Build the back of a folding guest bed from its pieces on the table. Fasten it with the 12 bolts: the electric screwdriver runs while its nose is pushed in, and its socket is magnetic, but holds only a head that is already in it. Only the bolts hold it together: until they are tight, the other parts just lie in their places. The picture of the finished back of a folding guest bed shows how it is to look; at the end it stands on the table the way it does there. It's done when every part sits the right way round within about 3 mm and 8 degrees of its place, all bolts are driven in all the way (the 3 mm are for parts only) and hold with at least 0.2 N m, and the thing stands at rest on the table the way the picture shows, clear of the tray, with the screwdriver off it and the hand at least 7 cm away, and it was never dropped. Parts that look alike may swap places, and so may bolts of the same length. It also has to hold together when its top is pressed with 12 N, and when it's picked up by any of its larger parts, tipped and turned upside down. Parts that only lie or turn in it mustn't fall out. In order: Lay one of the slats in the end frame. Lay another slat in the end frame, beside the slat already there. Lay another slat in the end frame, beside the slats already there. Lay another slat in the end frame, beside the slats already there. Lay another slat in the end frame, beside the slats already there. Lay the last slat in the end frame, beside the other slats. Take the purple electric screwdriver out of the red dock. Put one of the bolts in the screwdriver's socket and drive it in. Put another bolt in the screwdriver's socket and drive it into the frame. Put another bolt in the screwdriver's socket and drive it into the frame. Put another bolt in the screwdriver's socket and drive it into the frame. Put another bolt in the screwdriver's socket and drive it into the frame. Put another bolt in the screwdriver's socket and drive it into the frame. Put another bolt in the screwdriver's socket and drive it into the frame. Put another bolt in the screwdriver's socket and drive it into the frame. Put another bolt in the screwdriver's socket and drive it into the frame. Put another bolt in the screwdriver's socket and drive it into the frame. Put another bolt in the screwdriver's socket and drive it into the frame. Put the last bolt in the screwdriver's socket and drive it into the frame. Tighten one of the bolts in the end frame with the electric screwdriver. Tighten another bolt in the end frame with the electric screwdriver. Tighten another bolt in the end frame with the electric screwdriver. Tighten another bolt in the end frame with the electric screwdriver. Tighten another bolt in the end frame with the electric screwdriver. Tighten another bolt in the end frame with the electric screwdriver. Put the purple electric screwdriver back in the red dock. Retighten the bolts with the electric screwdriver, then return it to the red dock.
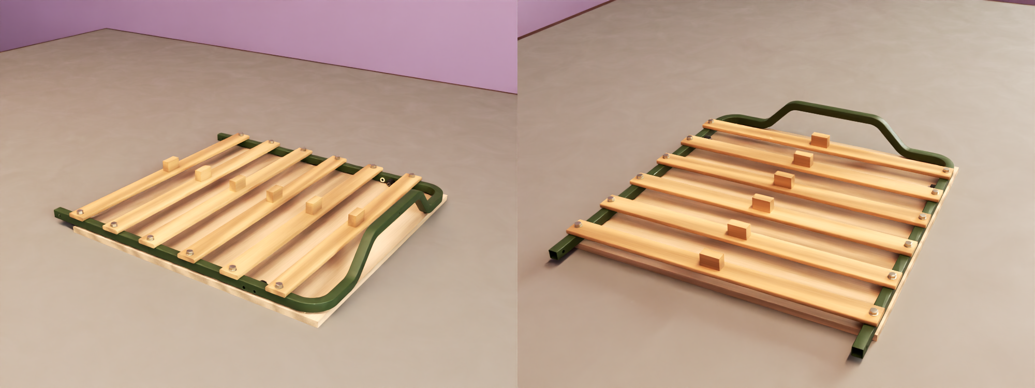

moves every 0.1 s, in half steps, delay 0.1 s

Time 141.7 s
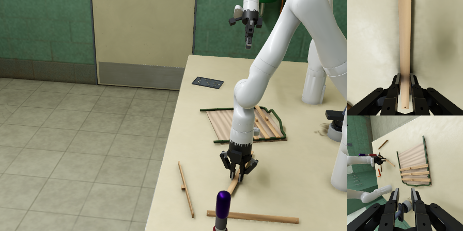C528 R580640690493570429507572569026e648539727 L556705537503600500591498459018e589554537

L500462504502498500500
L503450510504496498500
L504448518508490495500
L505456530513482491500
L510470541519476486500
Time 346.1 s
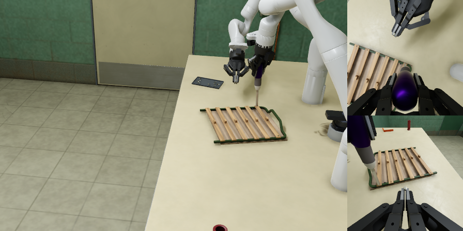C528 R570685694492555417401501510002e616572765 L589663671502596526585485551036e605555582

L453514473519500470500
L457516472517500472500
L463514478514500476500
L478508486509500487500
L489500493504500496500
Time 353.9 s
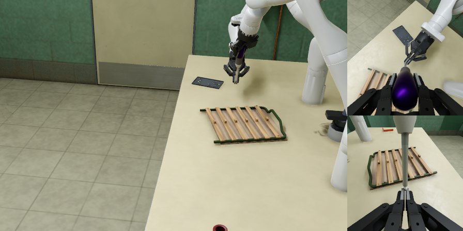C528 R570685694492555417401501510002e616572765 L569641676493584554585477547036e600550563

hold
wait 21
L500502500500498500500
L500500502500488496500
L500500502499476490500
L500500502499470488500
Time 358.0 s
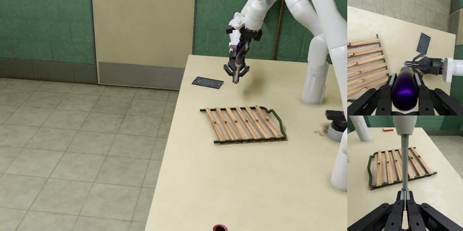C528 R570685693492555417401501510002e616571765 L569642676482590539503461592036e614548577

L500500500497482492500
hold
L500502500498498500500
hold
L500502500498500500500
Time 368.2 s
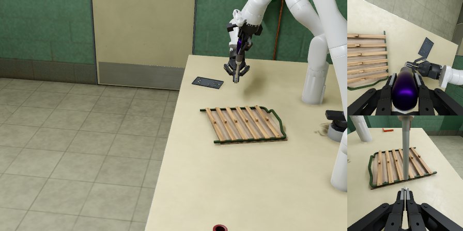C528 R571684695492555417401501510002e617571765 L568638674482592535487463592036e615548578

R489492545518502496500
R480506542528502495500
R474514539533502492500
R472516539537504492500
R472516539540504494500
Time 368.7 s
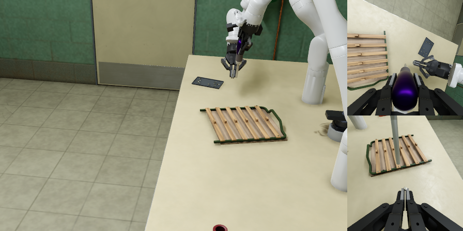C528 R567684706493570429401503512002e618563756 L568638674482592535487463592036e615548578

R472514539538502494500
R472514539538504494500
R470514541538504494500
R472514537537502492500
R472514537539504492500
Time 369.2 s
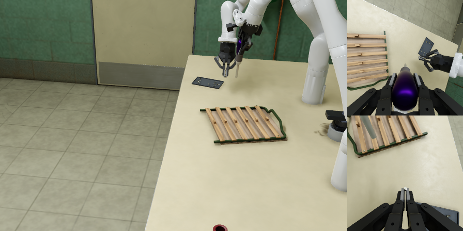C528 R559688718496590457402504517002e614556739 L568638674482592535487463592036e615548578

R474514535540504494500
R472514537538502494500
R474514539537502492500
R474516537537504492500
R474516537540504494500e457518418
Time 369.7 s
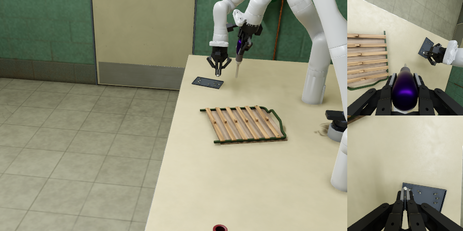C528 R552692729502599489402504521002e606556722 L568638674482592535487463592036e615548578

R474514539540502494500
R476514539537502492500
R476514539537504492500
R476518535537504492500
R475522533535502492500
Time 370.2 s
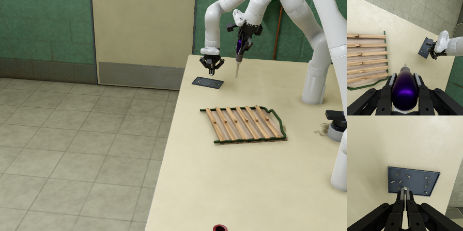C528 R545696740508597522403502526002e595563704 L568638674482592535487463592036e615548578

R481524528530502495500
R490528517520502496500
R495530509512500497500
R499532506
R498530504504500500500
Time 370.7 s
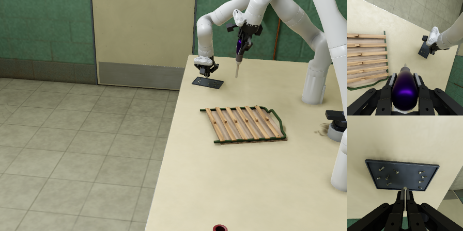C528 R541702747513590543404500528002e585575691 L568638674482592535487463592036e615548578

R500528504
R500524500
hold
hold
hold
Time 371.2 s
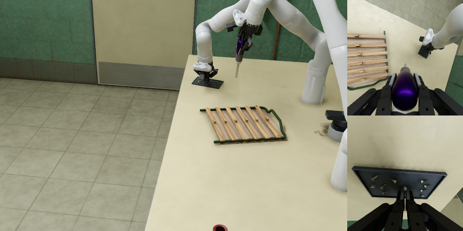C528 R540708747513589544404500528002e582579690 L568638674482592535487463592036e615548578

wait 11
R500500500500500500514
R500500500500500500504
hold
hold
hold
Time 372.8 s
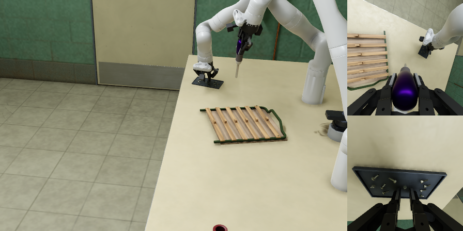C528 R540708747513589544404500528019e582579690 L568638674482592535487463592036e615548578

hold
R500500500500500500497
R500490502500498500500
R498478502500496500505
R500500500500500500500
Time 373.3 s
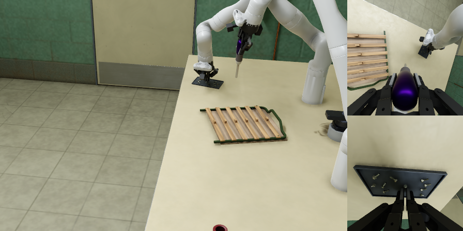C528 R540707748513589544404500527004e582579690 L568638674482592535487463592036e615548578

hold
hold
hold
hold
hold
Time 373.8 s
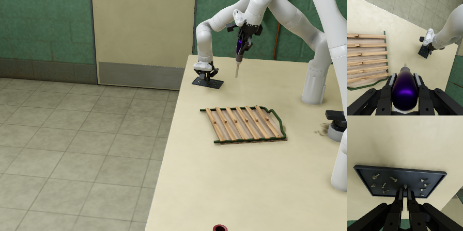C528 R541707747513589544404500528008e582578690 L568638674482592535487463592036e615548578

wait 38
R500498500
R500488500498500500500
R500478502494500503500
R500476502485500506500
R502482502475500507500
R500480502469502507500
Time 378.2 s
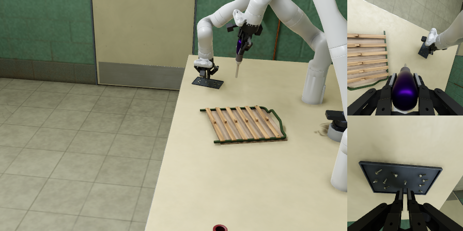C528 R540704747511591539404500527008e585574694 L568638674482592535487463592036e615548578

R498478500465502510500
R498476502463500510500
R500478504463500510500
R500496502471502509500
R500516500479502506500
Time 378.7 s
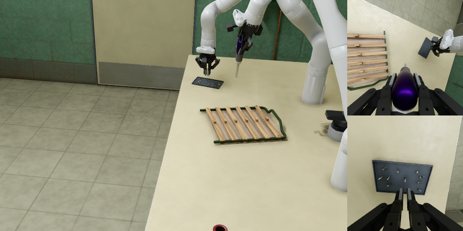C528 R540699747504599513404501528008e594565718 L568638674482592535487463592036e615548577

R502530498
R500528504494500501500
R500518498
hold
hold
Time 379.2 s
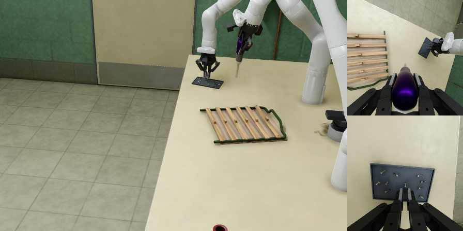C528 R540704747501600500404501528008e594568727 L568638674482592535487463592036e615548578

hold
hold
R500500500
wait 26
R500504502
R500514502502500502500
R502518502
R502516500
